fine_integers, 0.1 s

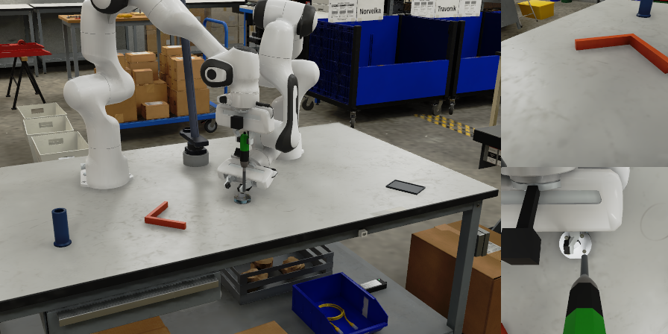R 437 -4 219, 0 -1 -100, 87 49 0, 27. L 383 -14 41, 46 -82 -34, -87 -49 0, 40. Camera 1992 -768 749, -84 42 -34, 45 89 1
43672,-405,21877,15855,27033,-56,2697,38286,-1354,4119,18895,-11016,13234,3969

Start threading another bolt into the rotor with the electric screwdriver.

43575,-166,20997,15841,27040,-62,27,38287,-1363,4122,18895,-11016,13234,3969
